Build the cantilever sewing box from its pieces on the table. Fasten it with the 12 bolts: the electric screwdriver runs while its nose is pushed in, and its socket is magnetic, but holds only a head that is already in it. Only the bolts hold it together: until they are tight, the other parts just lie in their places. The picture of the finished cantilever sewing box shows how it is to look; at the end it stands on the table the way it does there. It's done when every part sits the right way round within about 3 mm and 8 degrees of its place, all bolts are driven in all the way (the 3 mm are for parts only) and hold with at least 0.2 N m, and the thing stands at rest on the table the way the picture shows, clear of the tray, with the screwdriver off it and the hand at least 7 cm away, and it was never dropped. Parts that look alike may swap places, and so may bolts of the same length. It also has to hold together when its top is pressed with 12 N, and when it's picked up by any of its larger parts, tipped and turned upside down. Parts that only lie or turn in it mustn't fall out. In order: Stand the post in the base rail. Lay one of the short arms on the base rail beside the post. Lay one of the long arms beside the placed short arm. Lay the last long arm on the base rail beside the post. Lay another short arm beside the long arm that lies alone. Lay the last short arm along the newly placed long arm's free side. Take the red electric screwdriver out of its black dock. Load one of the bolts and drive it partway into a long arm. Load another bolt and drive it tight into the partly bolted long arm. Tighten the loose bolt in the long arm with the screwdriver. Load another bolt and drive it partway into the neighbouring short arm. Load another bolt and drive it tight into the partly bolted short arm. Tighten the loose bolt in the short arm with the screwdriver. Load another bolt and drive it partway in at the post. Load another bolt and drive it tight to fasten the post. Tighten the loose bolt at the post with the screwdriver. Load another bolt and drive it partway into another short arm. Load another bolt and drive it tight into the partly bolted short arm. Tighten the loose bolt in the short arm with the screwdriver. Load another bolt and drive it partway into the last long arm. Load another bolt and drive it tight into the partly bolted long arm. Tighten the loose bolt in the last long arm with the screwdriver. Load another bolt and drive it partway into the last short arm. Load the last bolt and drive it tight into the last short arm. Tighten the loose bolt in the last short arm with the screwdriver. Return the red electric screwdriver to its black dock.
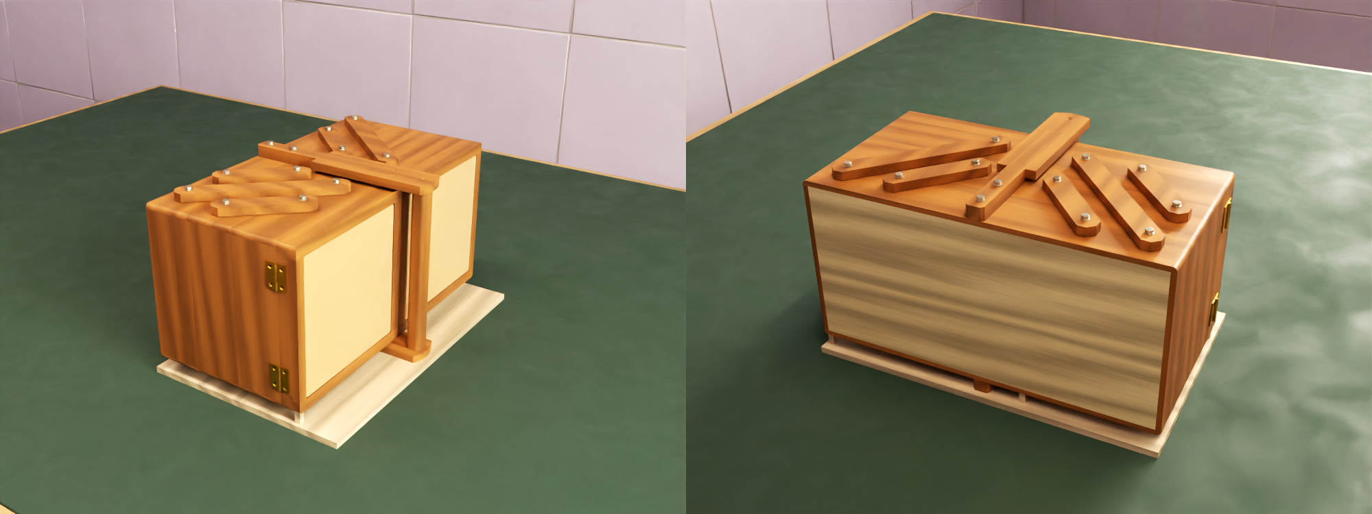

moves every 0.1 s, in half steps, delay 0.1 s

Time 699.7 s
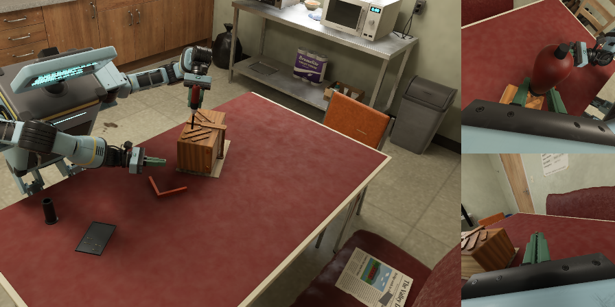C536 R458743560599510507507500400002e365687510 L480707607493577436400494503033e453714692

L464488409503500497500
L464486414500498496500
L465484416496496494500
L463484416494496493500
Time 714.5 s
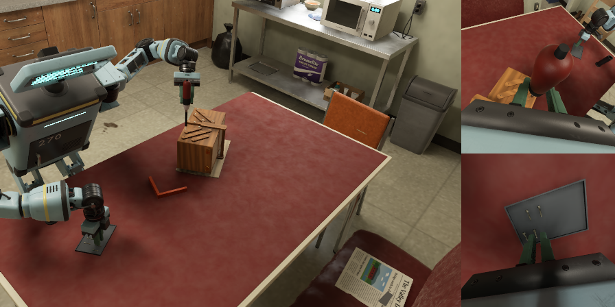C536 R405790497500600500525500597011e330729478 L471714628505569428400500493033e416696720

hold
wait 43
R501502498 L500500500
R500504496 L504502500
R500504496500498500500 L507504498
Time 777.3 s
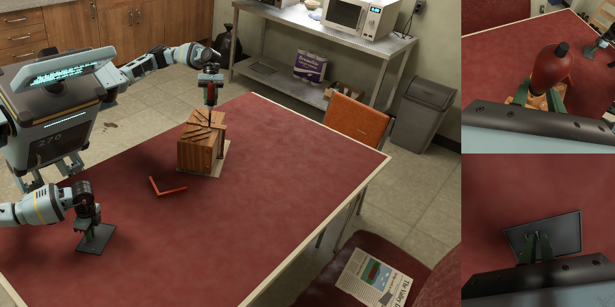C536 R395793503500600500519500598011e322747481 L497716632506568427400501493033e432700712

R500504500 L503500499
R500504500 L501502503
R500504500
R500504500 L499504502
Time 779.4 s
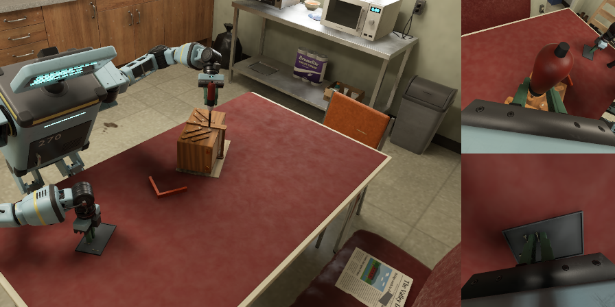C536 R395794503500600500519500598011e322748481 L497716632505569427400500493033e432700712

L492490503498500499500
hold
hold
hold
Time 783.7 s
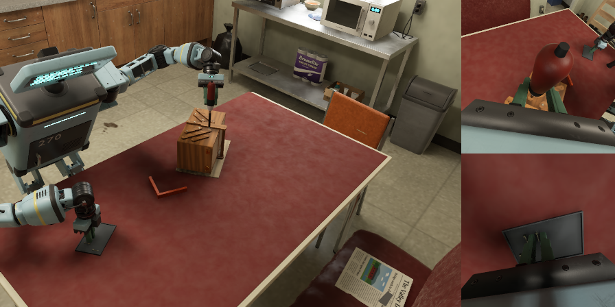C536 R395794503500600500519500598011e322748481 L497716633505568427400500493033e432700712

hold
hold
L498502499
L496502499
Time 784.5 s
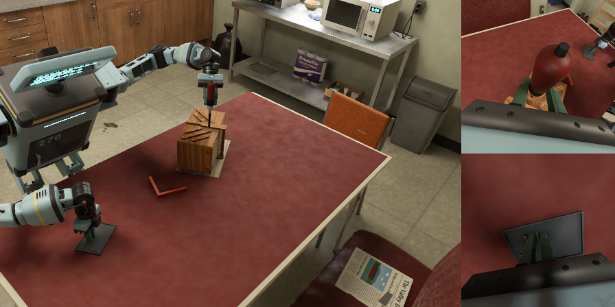C536 R395794503500600500519500598011e322748481 L497716633506568427400501493033e431700713

L504502501
L501502503
hold
hold
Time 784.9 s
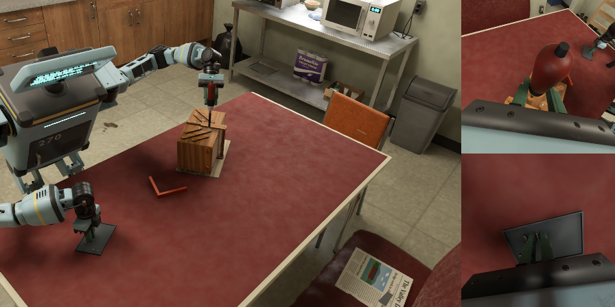C536 R395794503500600500519500598011e322748481 L497716633505568427400500493033e432700712

L498504499
hold
L499504497
hold
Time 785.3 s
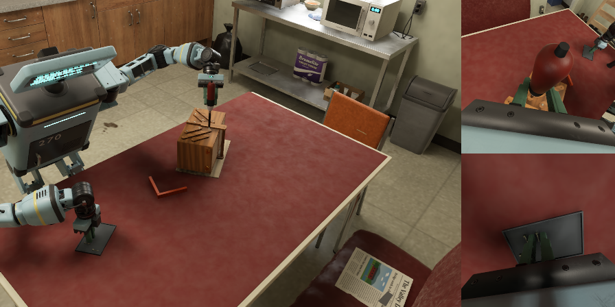C536 R395794503500600500519500598011e322748481 L497716633505568427400501493033e431700713

hold
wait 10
L499498497
L498492499
L494490500
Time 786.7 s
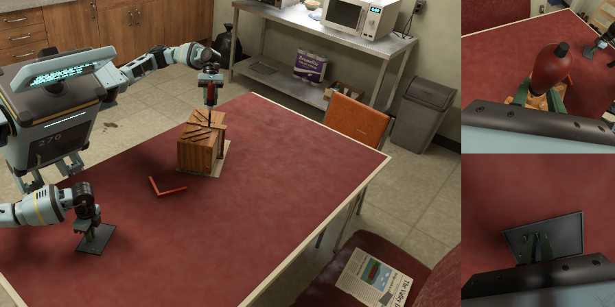C536 R395794503500600500519500598011e322748481 L497716633505568427400500493033e431700713

L491488501499500502500
hold
hold
hold
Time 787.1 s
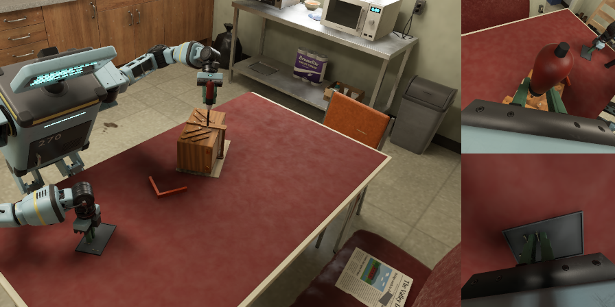C536 R395794503500600500519500598011e322748481 L496714633504568427400499493033e431700713

hold
hold
hold
hold
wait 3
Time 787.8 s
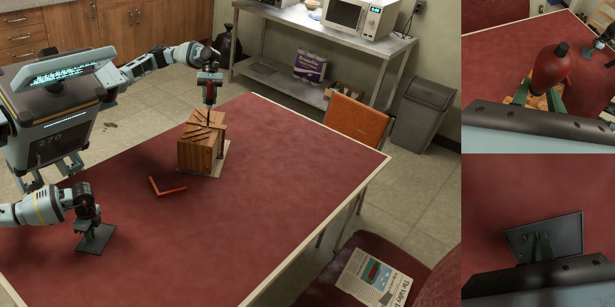C536 R395794503500600500519500598011e322748481 L496714633505568427400499493033e431700713

hold
hold
hold
hold
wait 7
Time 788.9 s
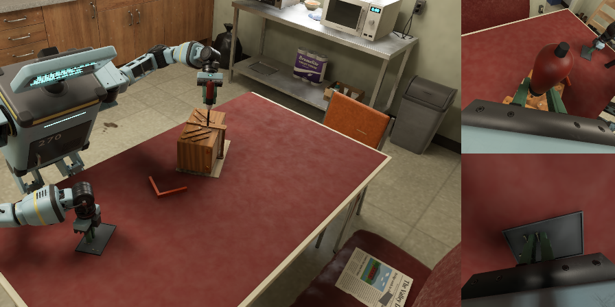C536 R395794503500600500519500598011e322748481 L496714633504568427400499493033e431700713

hold
hold
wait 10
L502500501
L506502502
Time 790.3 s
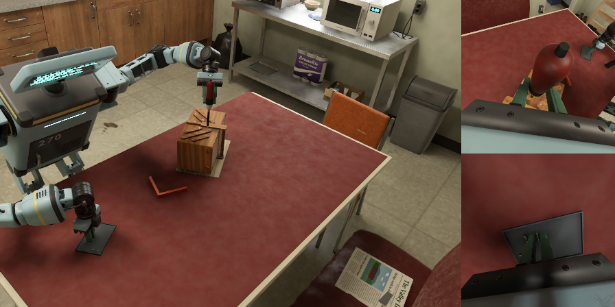C536 R395794503500600500519500598011e322748481 L496714633505568427400499493033e431700713

L507504503
hold
L502502501
L500502500
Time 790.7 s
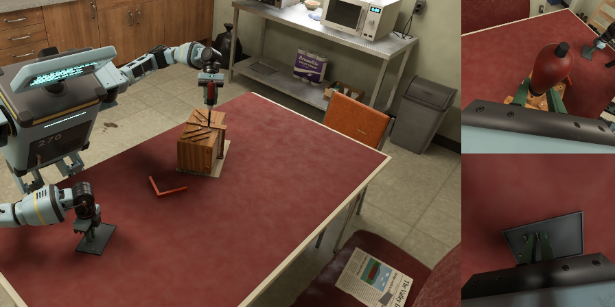C536 R395794503500600500519500598011e322748481 L497715633504568427400499493033e432700712

L500504500
hold
L498500499
L501500498
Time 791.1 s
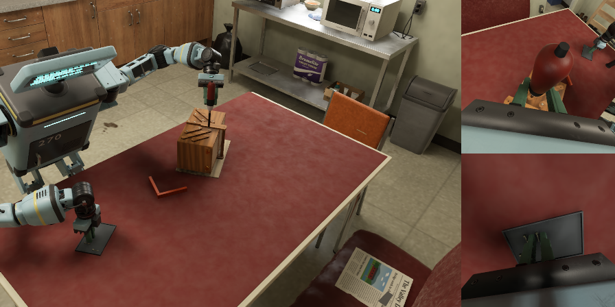C536 R395794503500600500519500598011e322748481 L497716633505568427400499493033e432700712

L501500496
L503500497
L504500500
L504500501
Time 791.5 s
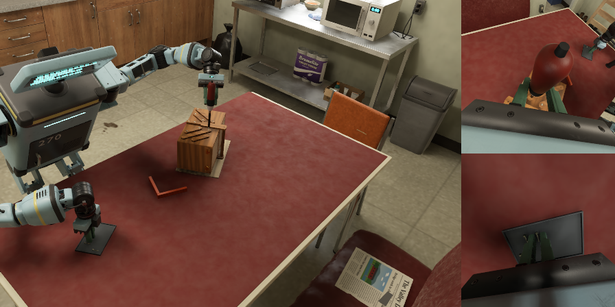C536 R395794503500600500519500598011e322748481 L497716633504568427400499493033e432700712

L501500503
hold
L497498503
hold
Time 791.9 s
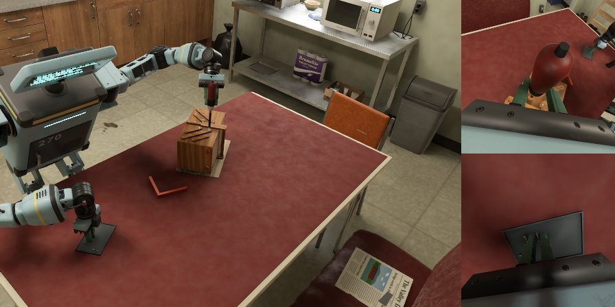C536 R395794503500600500519500598011e322748481 L498716633504568427400499493033e432700712

L496498499
L497500497
L501500498
L501502498
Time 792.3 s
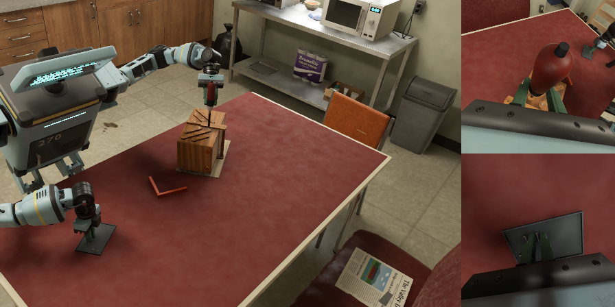C536 R395794503500600500519500598011e322748481 L497716633505568427400499493033e432700712

hold
L500500500
hold
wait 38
R503500499 L499502502
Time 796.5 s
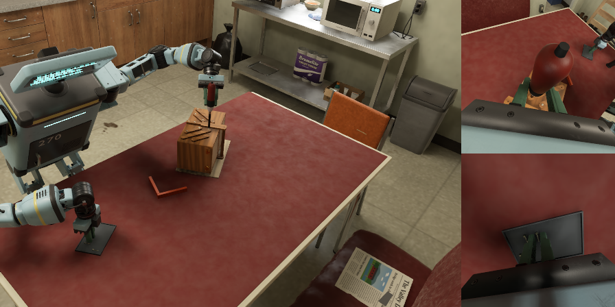C536 R395794503500600500519500598011e322748481 L497717633504568427400499493033e432700712

L501506503
R503500499 L502506501
R502500501500500500489 L500506500
L500506500
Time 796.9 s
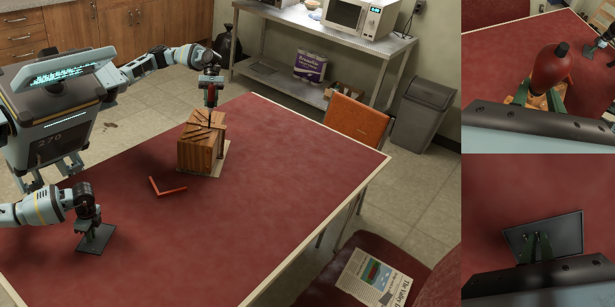C536 R396794503500600500519500598010e322748481 L497718633504568427400499493033e432700712

R499500502 L500504500
L500502500
L501504498
L499504497
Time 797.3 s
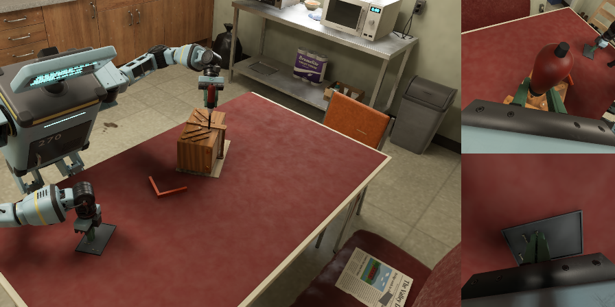C536 R396794504500600500519500598002e322748481 L497719633505568427400499493033e431700713

R500498500 L496504499
R500486500
R504472501501496498500 L499502502
R512462507500474489500 L502502501
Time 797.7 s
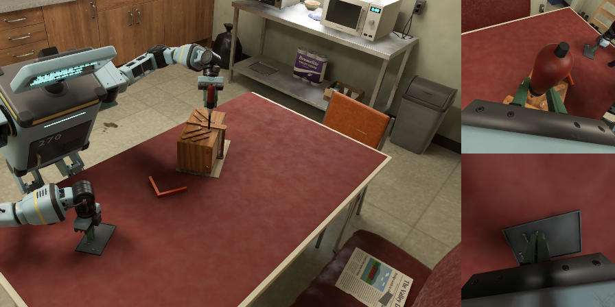C536 R396792504501600500519500598002e322747481 L497719633505568427400500493033e431700713

R520456514498450478500 L504502501
R531454525496436471500e492478488 L504502500
R540458534490428469500
R546466541487426467500 L503502497
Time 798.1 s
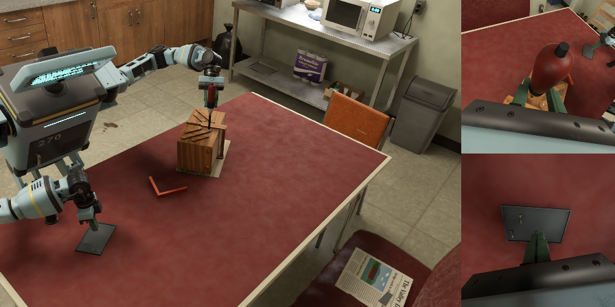C536 R401783508517598501480503598002e321744479 L497719633504568427400499493033e431700712

R550472544482426468500 L501502496
R553474546477428466500 L501502498
R555474546473432464500 L499504502
R554474548468432465500 L499506502
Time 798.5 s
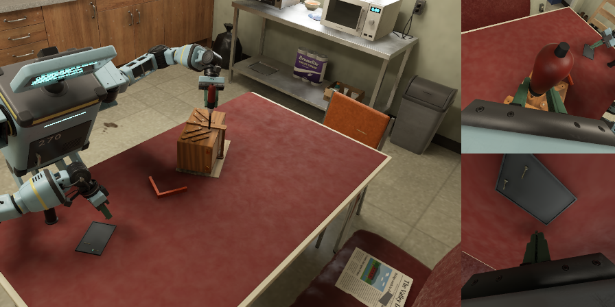C536 R412776517541591502435527571002e323742479 L498719633504568427400499493033e432700712

R554474550466434466500e523488502 L500508500
R556474551461438466500 L500508500
R557472553456440464500 L500508500
R557474552454442463500 L500508500
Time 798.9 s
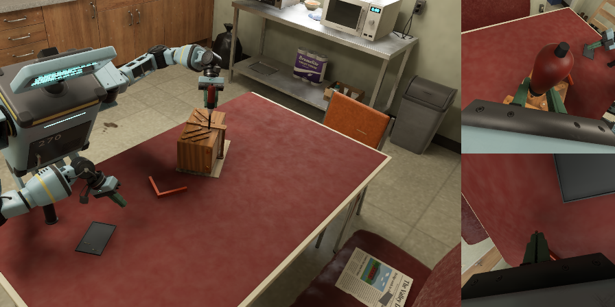C536 R424770529562579504423560522002e329740480 L497719633505568427400499493033e431700713

R558476550450446464500
R557474547447450465500
R554472548445454464500
R553472548441458463500
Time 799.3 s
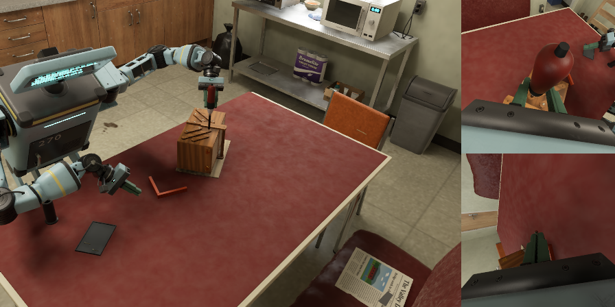C536 R437764540579561505444576466002e337737483 L497720633505568427400499493033e431700713

R553470548438460461500
R551468547437466463500 L500508500
R547466546434470465500e546474526
R544464542432474464500
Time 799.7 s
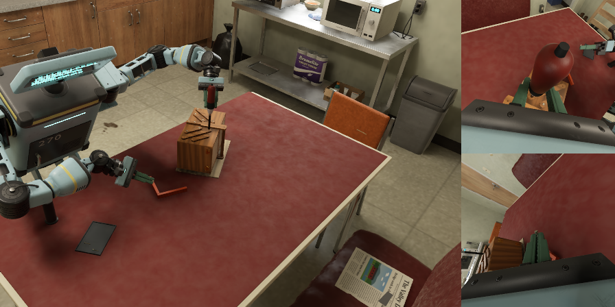C536 R447759549591542506476562425002e346734488 L497720633505568427400499493033e431700713

R542460537432478464500
R533456532434484465500 L500508500
R523452524443488470500
R513460511464494482500 L500502500
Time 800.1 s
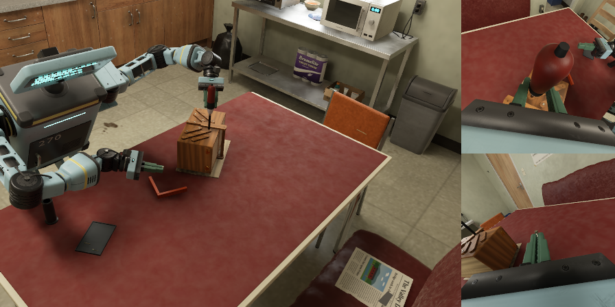C536 R456748558599516506504513401002e355728494 L497720633505568427400499493033e431700713

R505470504482498491500 L501498498
R502484501
hold
hold
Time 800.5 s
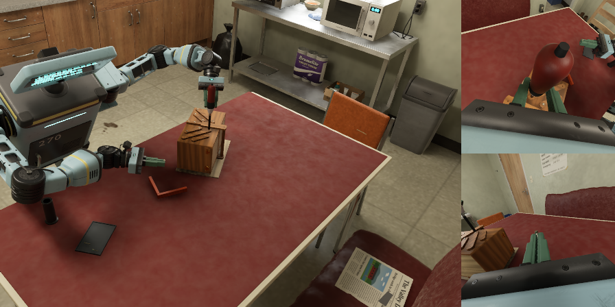C536 R457743559599510506506500400002e357723495 L497719633505568427400499493033e431700713

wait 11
L500502500
L500494500
L500484500
L500472500
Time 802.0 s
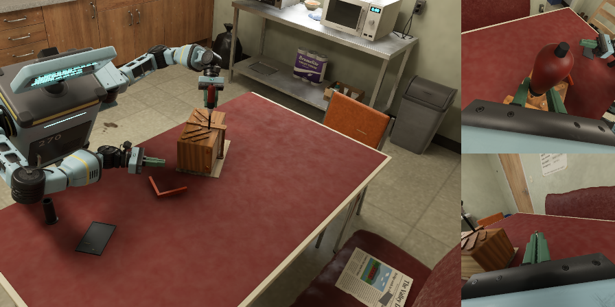C536 R457743559599510506506500400002e357723495 L497719633504568427400499493033e431700713

L497464497500502500500
L492458482501502503500
L488456463503504503500
L482468440506508507500
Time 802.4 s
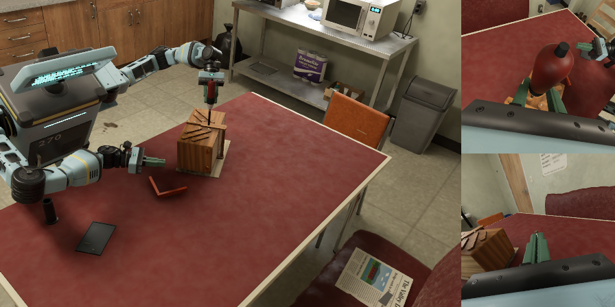C536 R457743559599510506506500400002e357723495 L497712631503569428400498494033e434701711

L475482420507508509500
L468494409508508507500
L464496409507508505500e559538428
L462494409507506505500
